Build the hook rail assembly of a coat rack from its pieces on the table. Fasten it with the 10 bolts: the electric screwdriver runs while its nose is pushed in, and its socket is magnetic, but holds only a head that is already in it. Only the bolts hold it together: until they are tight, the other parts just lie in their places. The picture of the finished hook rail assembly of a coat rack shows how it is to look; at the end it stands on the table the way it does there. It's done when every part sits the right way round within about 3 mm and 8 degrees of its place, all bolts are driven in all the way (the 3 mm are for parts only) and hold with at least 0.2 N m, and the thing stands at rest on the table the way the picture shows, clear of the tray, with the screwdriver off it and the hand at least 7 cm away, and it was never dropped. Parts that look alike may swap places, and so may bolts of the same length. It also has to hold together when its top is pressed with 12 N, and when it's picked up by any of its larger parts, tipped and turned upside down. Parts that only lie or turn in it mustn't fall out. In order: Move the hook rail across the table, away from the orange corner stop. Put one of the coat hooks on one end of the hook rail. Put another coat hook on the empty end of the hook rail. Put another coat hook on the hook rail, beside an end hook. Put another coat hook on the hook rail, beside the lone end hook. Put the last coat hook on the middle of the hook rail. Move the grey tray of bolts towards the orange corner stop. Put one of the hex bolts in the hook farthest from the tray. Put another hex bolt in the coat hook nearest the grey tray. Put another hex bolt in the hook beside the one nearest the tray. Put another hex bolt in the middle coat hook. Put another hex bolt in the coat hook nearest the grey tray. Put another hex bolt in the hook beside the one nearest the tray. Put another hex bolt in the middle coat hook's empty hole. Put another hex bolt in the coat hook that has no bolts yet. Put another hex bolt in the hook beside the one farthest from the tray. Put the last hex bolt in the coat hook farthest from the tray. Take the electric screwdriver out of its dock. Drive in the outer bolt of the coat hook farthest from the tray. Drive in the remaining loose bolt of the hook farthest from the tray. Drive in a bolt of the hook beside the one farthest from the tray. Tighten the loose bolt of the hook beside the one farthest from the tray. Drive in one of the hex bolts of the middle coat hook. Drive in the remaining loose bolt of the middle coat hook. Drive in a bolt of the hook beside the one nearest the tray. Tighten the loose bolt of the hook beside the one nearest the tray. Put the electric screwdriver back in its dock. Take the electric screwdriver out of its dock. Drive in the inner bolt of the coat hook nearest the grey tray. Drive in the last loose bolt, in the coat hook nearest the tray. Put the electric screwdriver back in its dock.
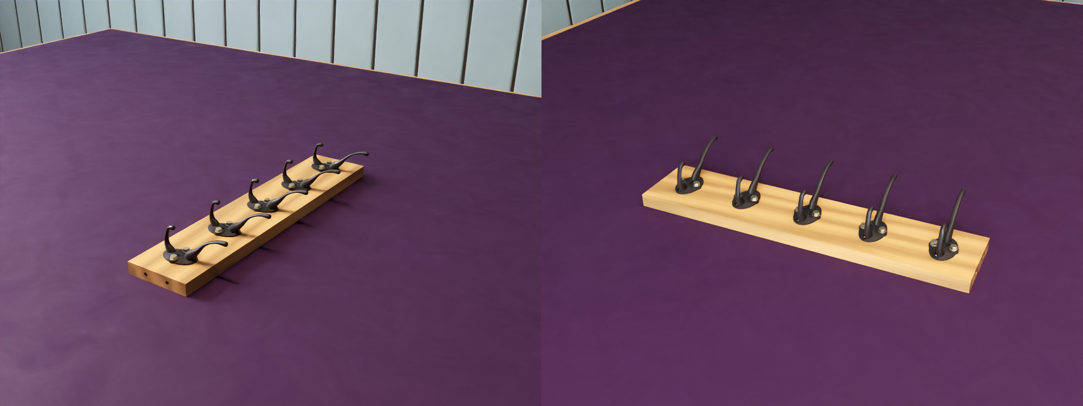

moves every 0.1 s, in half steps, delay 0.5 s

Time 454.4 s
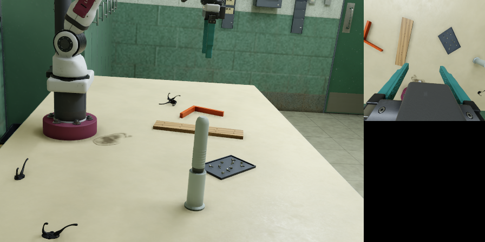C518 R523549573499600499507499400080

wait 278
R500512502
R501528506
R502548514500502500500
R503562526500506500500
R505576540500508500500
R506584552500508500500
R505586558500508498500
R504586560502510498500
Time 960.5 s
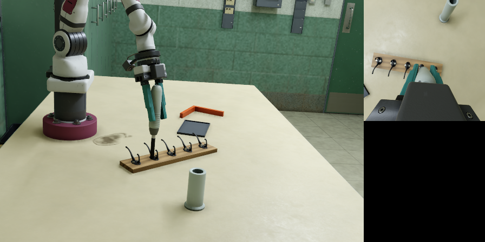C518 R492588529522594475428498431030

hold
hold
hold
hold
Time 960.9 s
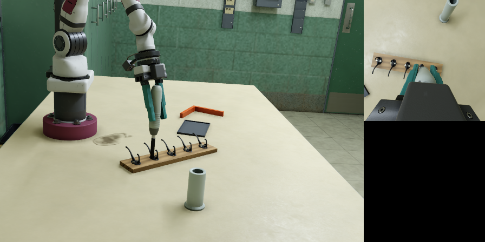C518 R492588529522594475428498430030

hold
hold
hold
hold
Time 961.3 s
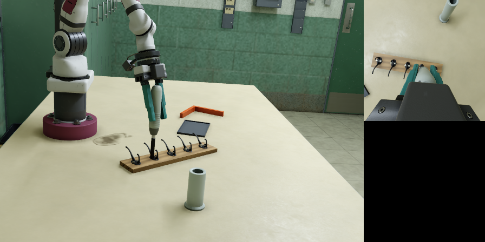C518 R492588529522594475428498431030

hold
hold
hold
hold
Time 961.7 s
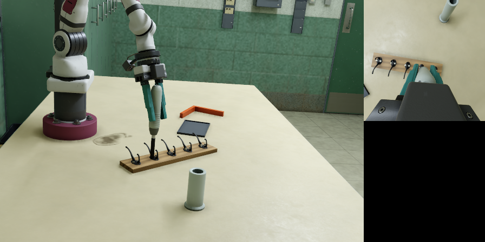C518 R492588529522594475428498431030

hold
hold
hold
hold
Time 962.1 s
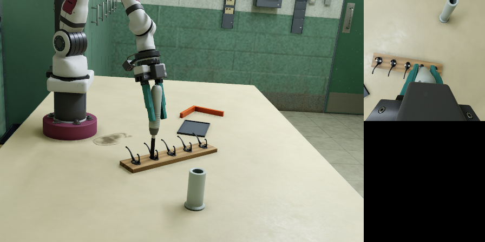C518 R492588529522594475428498431030

hold
hold
hold
hold
hold
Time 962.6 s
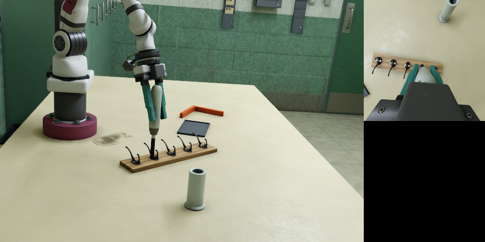C518 R492588529522594475428498431030

hold
hold
hold
hold
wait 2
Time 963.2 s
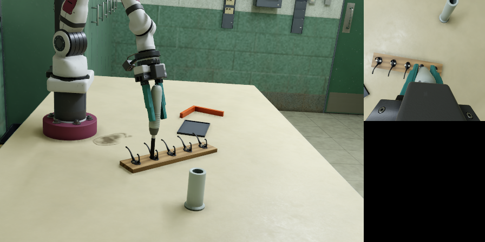C518 R492588529522594475428498431030

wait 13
R498502498502500498500
R493498493503502496500
R487498490507502493500
R478500485511502489500
R474502483514502484500
R473504481516500484500
R475506481516500484500
